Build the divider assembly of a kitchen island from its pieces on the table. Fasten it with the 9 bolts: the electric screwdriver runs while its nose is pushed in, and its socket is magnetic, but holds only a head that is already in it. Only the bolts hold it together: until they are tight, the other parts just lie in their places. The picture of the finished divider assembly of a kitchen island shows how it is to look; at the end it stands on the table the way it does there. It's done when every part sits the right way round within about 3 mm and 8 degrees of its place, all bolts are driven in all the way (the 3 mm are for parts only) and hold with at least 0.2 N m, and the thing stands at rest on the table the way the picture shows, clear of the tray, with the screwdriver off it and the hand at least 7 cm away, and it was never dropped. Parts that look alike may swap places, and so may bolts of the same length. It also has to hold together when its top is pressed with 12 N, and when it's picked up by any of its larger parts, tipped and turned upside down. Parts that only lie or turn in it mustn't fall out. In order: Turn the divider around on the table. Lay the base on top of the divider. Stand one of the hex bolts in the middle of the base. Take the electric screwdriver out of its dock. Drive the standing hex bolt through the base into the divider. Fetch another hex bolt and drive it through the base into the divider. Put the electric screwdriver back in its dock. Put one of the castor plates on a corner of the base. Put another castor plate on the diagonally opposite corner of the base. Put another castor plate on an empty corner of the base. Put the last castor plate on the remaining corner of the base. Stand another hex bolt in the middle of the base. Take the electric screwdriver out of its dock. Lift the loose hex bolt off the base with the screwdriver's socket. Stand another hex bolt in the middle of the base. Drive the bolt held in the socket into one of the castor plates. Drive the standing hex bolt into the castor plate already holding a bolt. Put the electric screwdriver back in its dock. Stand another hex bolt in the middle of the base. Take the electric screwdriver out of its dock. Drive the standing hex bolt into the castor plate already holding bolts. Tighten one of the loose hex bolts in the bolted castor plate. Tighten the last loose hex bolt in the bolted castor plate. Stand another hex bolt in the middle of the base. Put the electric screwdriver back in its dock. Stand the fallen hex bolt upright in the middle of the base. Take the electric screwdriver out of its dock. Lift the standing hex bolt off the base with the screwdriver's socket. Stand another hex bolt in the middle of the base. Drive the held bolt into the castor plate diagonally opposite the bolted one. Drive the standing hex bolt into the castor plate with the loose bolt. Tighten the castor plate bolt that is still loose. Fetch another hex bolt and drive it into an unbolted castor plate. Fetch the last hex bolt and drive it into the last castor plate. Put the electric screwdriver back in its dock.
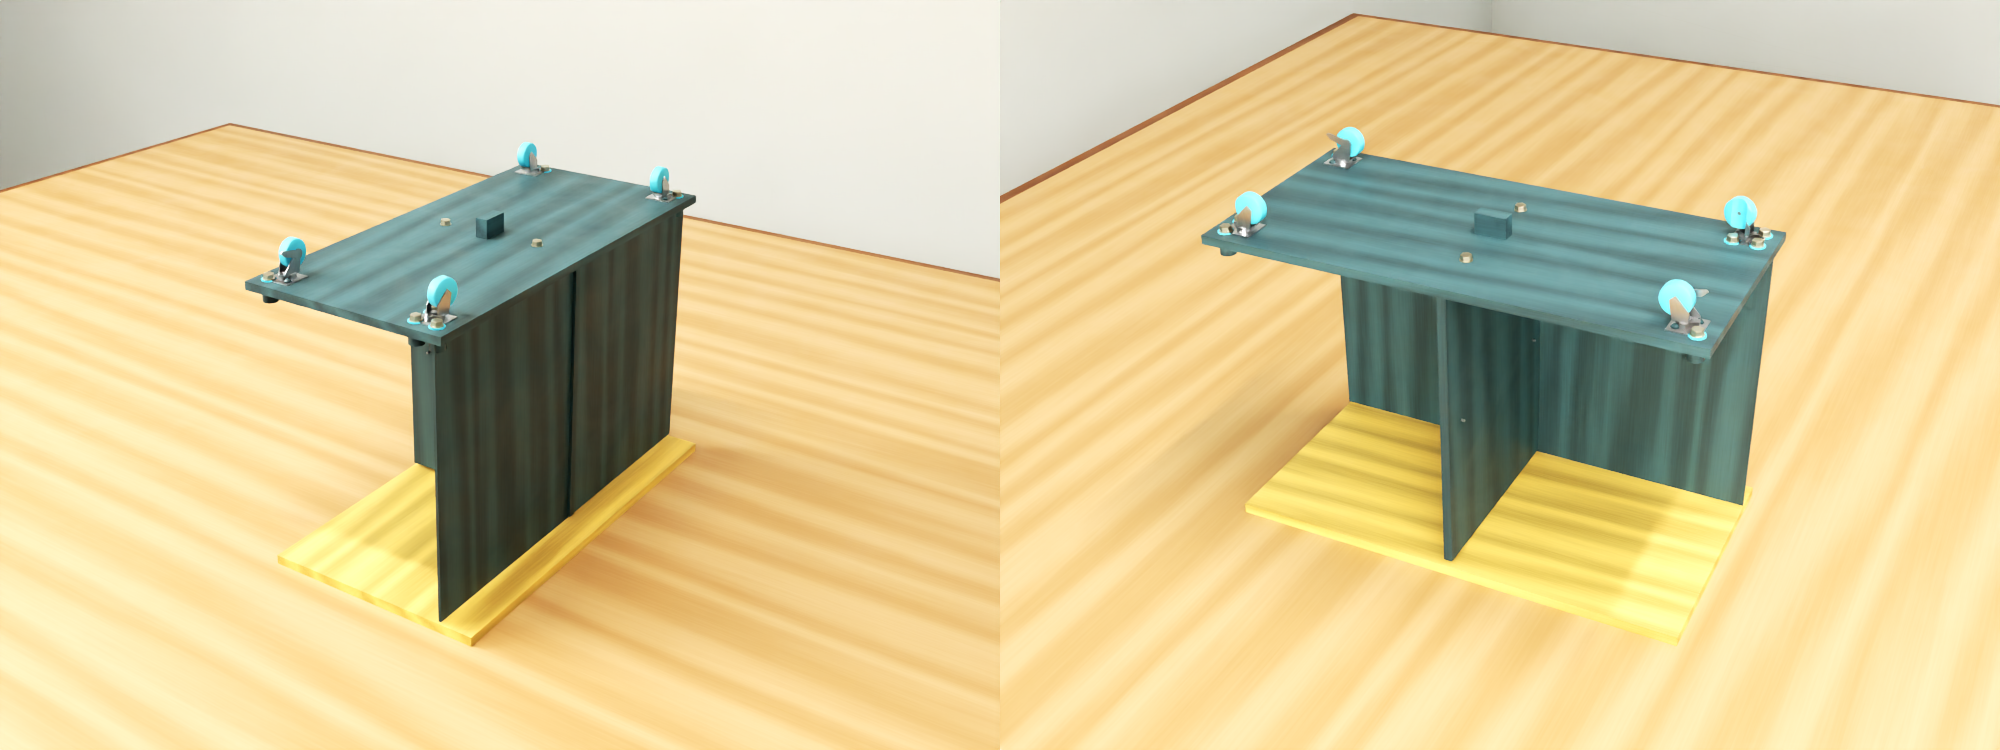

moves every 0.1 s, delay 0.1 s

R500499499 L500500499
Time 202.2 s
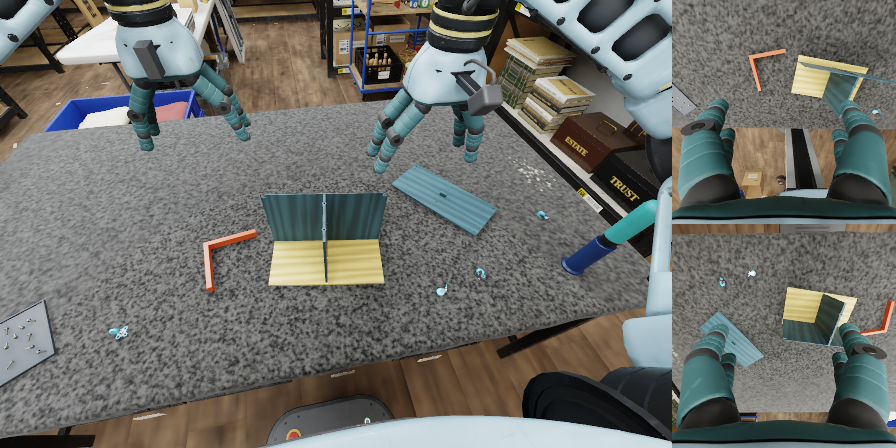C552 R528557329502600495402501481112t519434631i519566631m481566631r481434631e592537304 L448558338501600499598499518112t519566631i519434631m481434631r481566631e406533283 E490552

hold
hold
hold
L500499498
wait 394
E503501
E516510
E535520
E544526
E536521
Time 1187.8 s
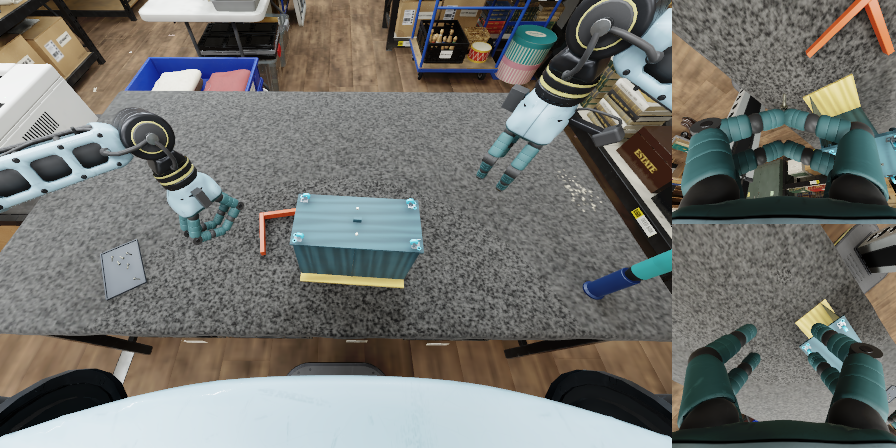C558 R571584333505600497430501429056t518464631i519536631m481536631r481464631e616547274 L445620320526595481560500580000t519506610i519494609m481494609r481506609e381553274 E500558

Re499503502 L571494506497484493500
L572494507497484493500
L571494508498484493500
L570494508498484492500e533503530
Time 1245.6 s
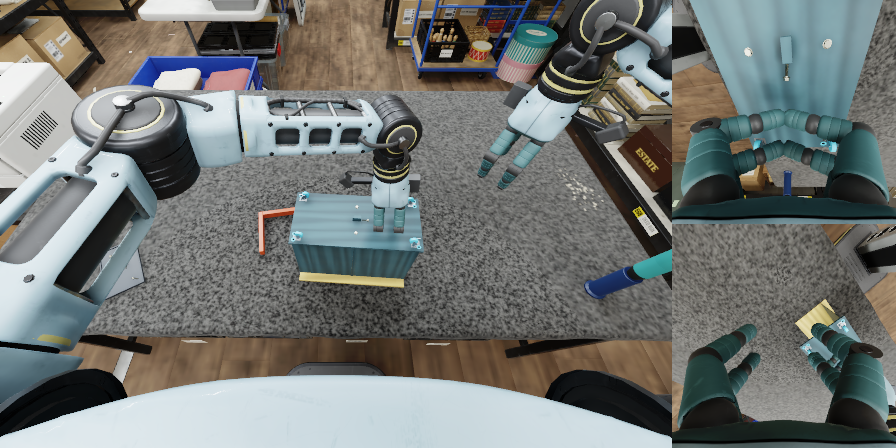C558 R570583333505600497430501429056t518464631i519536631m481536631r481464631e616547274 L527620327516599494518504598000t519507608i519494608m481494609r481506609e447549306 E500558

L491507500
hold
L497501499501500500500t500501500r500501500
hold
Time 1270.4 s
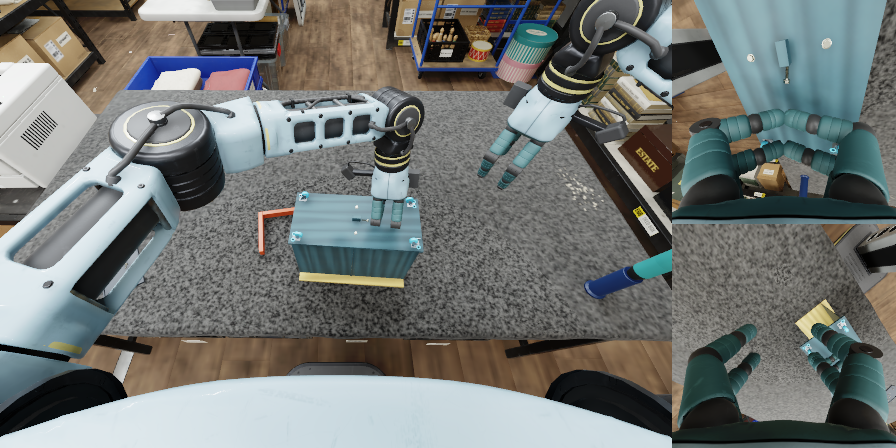C558 R570583333505600497430501429056t518464631i519536631m481536631r481464631e615547274 L526621326511597478526518595000t519507608i519493608m481493608r481507608e453553305 E500558

L490506498517497495500m500496501r500504501
Lt500502501
hold
hold
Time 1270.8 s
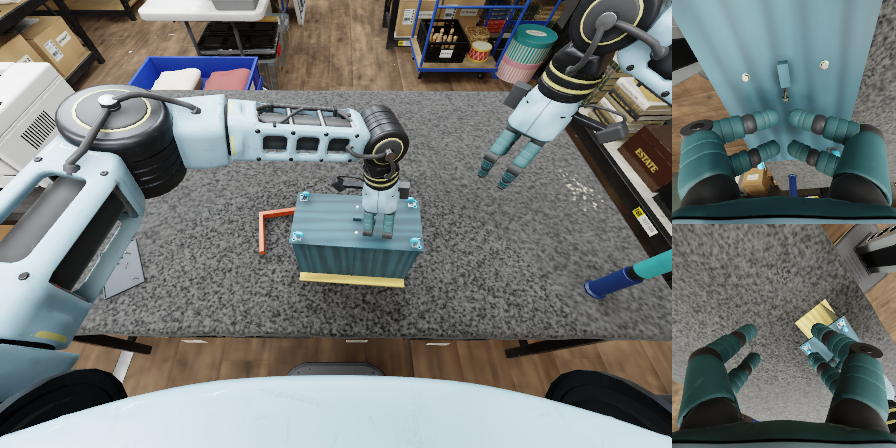C558 R570583333505600497430501429056t518464631i519536631m481536631r481464631e616547274 L523623327516599497523499597007t519512609i519488609m481488609r481511609e443549306 E500558

hold
hold
hold
hold
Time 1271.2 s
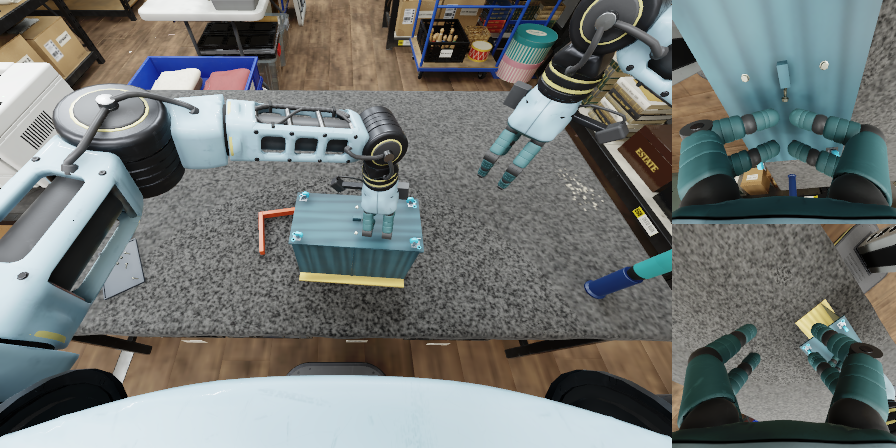C558 R570583333505600497430501429056t518464631i519536631m481536631r481464631e616547274 L523623327516599497523499597008t519512609i519488609m481488609r481512609e443549306 E500558

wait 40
L497501499500501500500
L495503499500503500500
L495506498500504500500
L496508498500505500500
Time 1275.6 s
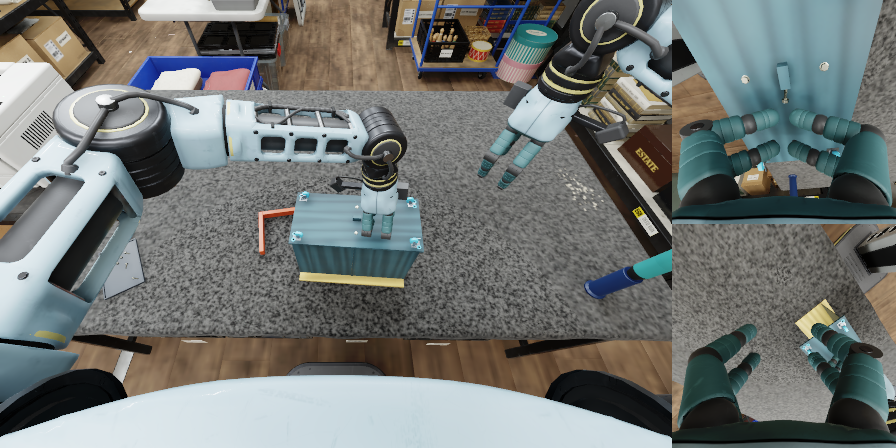C558 R570583333505600497430501429056t518464631i519536631m481536631r481464631e616547274 L523623327516599497524499597008t519512609i519488609m481488609r481512609e442549306 E500558

L498508498500505500500
L499506499500505500500
L499504499
hold
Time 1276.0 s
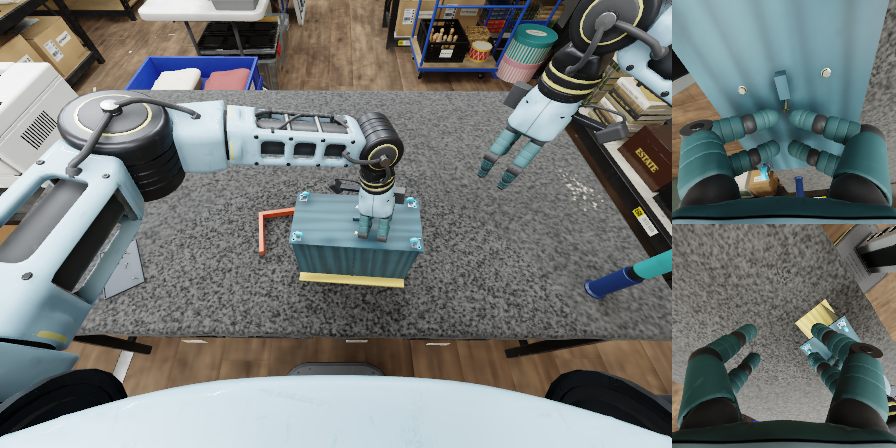C558 R570583333505600497430501429056t518464631i519536631m481536631r481464631e616547274 L522626327516599496529499596008t519512609i519488609m481488609r481512609e442551306 E500558

L499501499500501500500
hold
hold
hold
hold
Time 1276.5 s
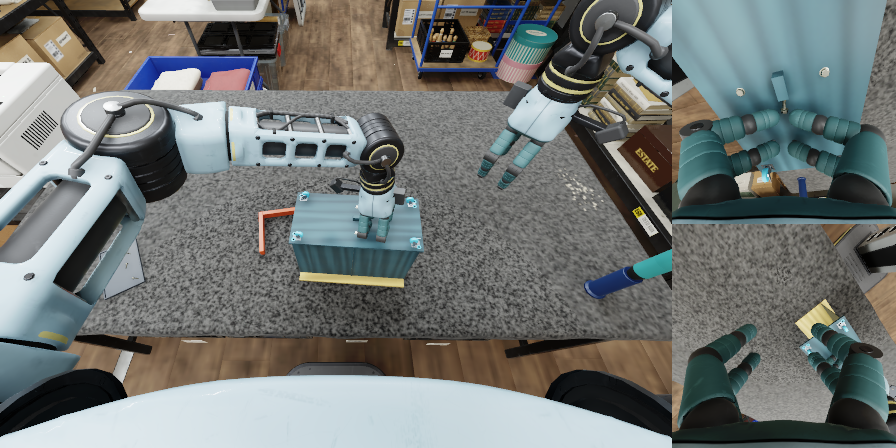C558 R570583333505600497430501429056t518464631i519536631m481536631r481464631e616547274 L522626327516599496531499595007t519512609i519488609m481488609r481512609e443551306 E500558

Li500499501
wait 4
Lt500501501
L499499499
L501493498500500499500
L503488497
